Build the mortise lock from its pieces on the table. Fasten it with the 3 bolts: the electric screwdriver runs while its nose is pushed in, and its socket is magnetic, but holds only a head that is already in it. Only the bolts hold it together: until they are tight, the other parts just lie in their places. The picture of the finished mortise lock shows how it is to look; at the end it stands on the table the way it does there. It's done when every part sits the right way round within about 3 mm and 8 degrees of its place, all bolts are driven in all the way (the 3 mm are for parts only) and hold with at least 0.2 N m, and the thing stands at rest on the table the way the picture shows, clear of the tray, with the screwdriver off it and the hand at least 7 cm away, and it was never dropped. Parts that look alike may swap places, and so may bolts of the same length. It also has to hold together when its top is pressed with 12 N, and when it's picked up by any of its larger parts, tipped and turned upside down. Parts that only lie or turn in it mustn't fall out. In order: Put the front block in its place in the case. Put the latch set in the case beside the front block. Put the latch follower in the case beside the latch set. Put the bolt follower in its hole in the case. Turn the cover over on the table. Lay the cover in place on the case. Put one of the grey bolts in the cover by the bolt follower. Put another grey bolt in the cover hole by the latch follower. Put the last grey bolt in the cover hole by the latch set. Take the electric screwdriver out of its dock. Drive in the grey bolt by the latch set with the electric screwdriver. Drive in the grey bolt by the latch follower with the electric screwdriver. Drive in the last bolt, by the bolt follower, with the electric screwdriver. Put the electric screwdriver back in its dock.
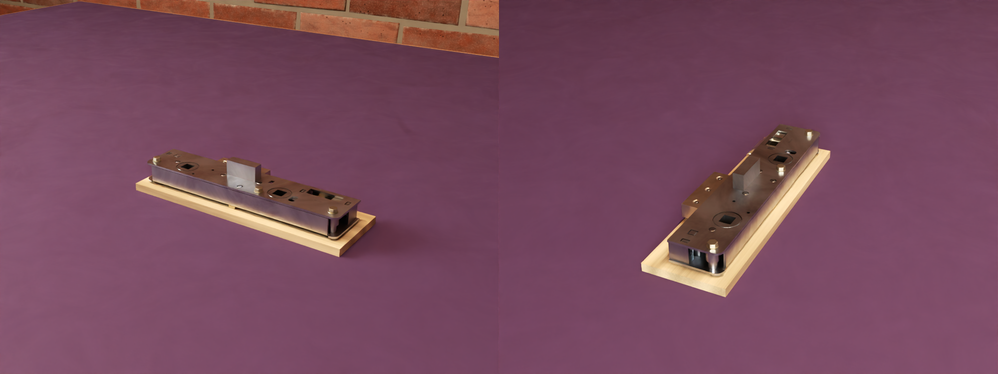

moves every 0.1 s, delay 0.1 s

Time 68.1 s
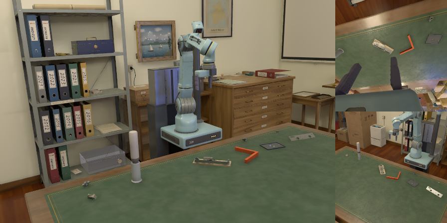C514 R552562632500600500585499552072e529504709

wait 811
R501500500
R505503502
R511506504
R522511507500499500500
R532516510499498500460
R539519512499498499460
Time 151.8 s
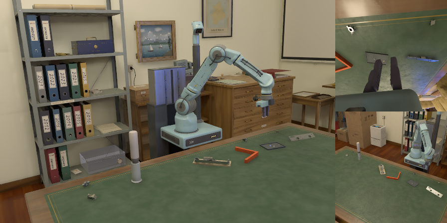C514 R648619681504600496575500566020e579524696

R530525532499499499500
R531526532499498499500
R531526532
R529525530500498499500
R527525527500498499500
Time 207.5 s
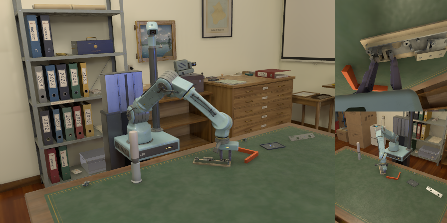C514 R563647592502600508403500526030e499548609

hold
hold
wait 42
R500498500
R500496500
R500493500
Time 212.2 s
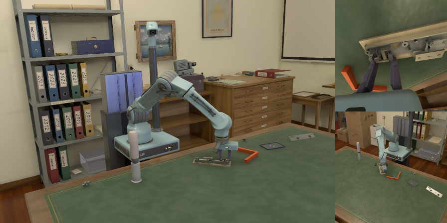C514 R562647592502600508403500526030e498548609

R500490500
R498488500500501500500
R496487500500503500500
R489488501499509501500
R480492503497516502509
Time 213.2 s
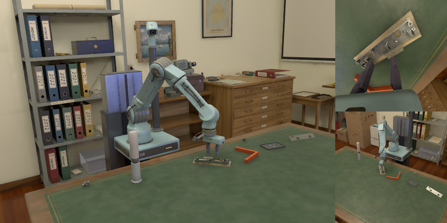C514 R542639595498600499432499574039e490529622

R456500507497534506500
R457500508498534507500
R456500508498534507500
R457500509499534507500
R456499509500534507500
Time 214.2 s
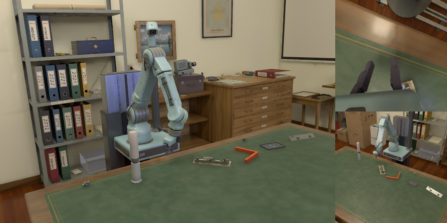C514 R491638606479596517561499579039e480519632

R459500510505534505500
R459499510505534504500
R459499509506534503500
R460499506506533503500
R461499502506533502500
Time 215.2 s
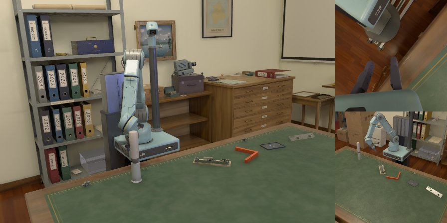C514 R450637608517587546594499467039e452521620

R463500488505534496500
R462500486505534496500
R465500483505534496500
R468500478504535495500
R472501472502534494500
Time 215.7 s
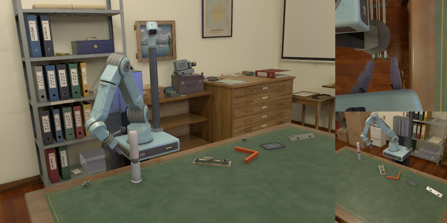C514 R428637598553580529548499413039e433528614

R477502465502534494500
R480502461501534494500
R482503458500534494500
R481503456499535493500
R482503457498535494500
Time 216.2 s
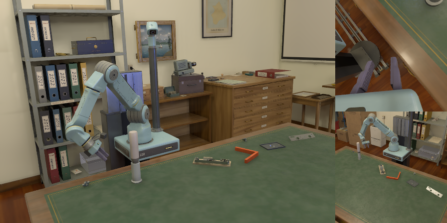C514 R416638576569572489485499401039e421536609

R481503456498535494500
R480503457497534494500
R479503457496535495500
R480503460496533496500
R481504462496531496500
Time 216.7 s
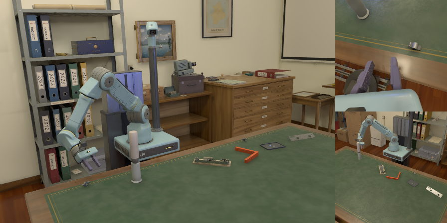C514 R404640553554563444428500431039e420542604

R486505470496524497500
R490507480497517499500
R495508489498510500500
R500508496499504500500
R502505499500501500500
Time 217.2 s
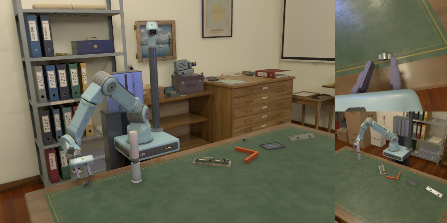C514 R399643543537558428411500454039e422547600

hold
hold
R500500500
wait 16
R501502499
R502505499
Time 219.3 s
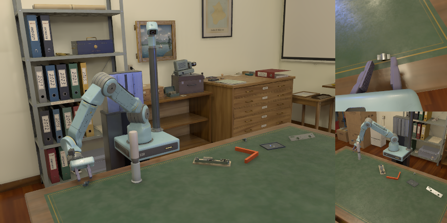C514 R399644543537559428411500454039e422547599

R503507497
R504508495
R504507494
R503505495
R501502496
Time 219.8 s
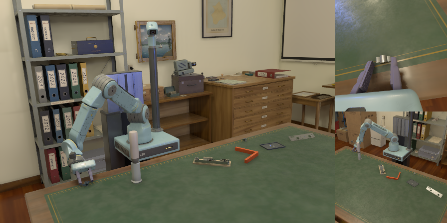C514 R401648541537559428411500454039e423550597

R501501498
hold
hold
R500501500500500500489
hold
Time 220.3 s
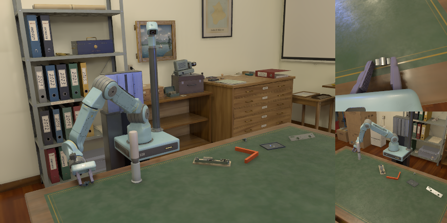C514 R401648540537559428411500454038e423550597

hold
R500499500500500500493
hold
R500500500
R500500500
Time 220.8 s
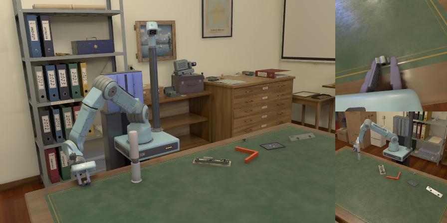C514 R401648540537559428411500454026e423550597

hold
hold
R500500500500500500505
hold
hold
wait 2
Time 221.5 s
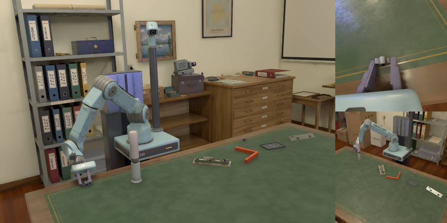C514 R401648540537559428411500454031e423550597

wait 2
R500500500500500500503
hold
R500500500500500500496
hold
R500500500500500500494
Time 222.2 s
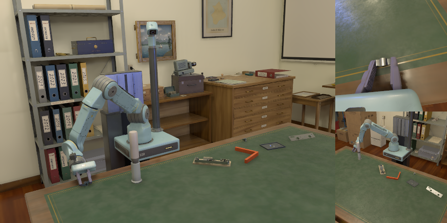C514 R401648540537559428411500454026e423550597

hold
hold
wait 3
R500500500500500500506
hold
hold
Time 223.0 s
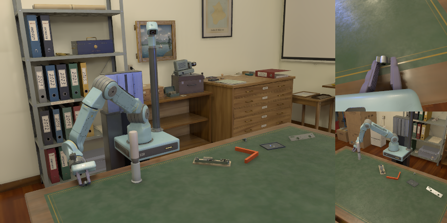C514 R401648540537559428411500454031e423550597

R500500500500500500497
R500500500500500500493
hold
R500500500500500500503
hold
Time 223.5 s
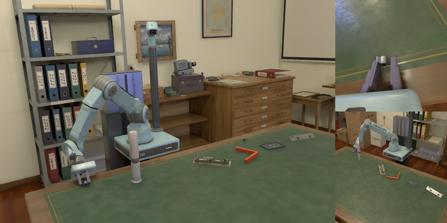C514 R401648540537559428411500454029e423550597

hold
hold
hold
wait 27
R500500500500500500504
hold
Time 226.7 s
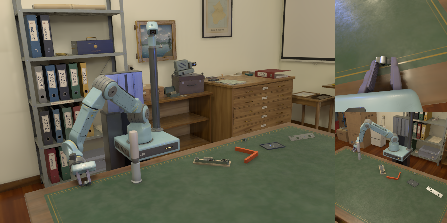C514 R401648540537559428411500454033e423550597

R500500500500500500508
R499500499
R498499500
R497496504
R497494506500500499500
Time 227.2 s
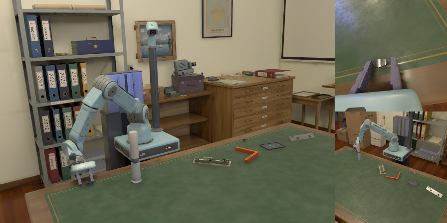C514 R401648540537559428411500454041e423550597

R497494505501500498500
R498496503503500496500
R498497502504500493500
R498498501504500491500
R498498501505500491500
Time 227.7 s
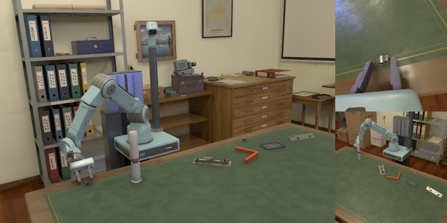C514 R399645542542559431412509454041e420549599

R499498501504500492500
R499498501503500494500
R499499500502500496500
hold
hold
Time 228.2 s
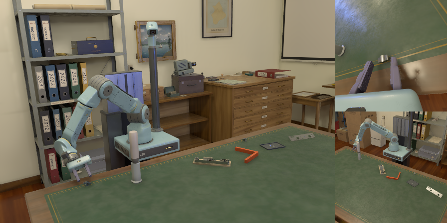C514 R399644543549557434413522455041e418550599

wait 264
R501500500499500501500
R501499501498500504500
R502499501496500508500
R503498501494499513500
R504498502493499515500
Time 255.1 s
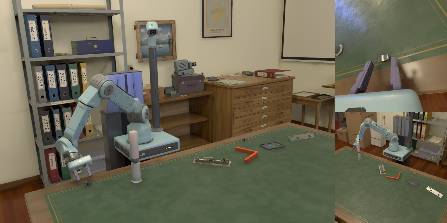C514 R400644543542559431412509454041e421547599

R504498503492499516500
R503498502493499515500
R502498501495500511500
R501499501497500506500
R500500500499500503500
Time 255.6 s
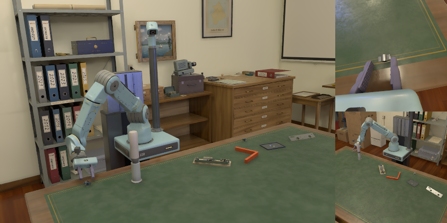C514 R401643544529559425413483453041e426544600

hold
hold
hold
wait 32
R501501500
R501503498
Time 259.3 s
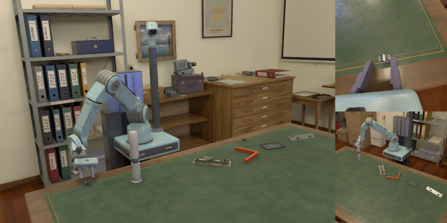C514 R401643544529559425413482453041e427544600

R502505496
R502505495
R502505495
R501504496
R501502498
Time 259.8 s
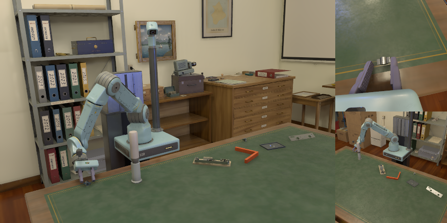C514 R402646541529559425413482453041e427546598

R501501499
hold
hold
R500500500500500500490
hold
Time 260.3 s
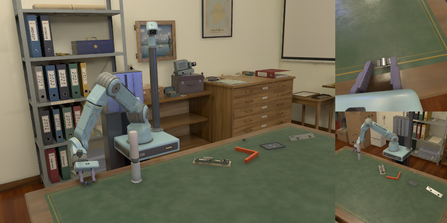C514 R402646541529559425413482453040e427547598

hold
R499500500500500500495
hold
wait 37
R500499500
R500497500502500501500
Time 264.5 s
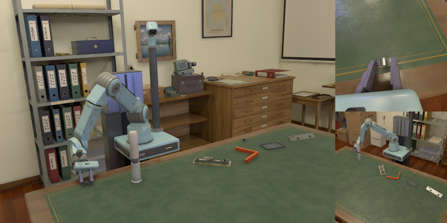C514 R402646541529559425413482453032e427547598

R500497500507501504500
R501497499513502507500
R500497499519503510500
R499499499524504513500e542495497
R499500499525505514500e553508489
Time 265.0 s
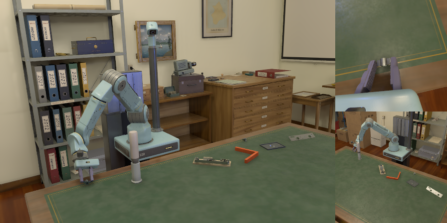C514 R402645541519578440414483452032e441543598

R499500498525505513500e560524482
R499500499526505512500e559538479
R500501499528506512500e549544480
R500502500528507511500
R499503501530508510500
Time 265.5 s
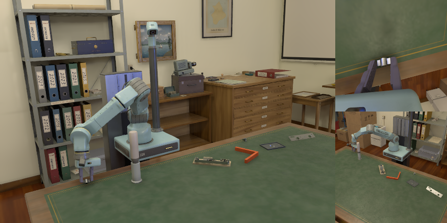C514 R402645541492599490412489453032e467561588

R500504501531508510500
R500504501531509509500
R500504501529510508500
R500505501526509506500
R501505501521507504500
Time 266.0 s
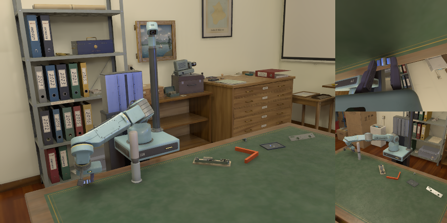C514 R402646541481589541407497463032e463582580

R501500500500500500500
hold
hold
R500500500
hold
hold
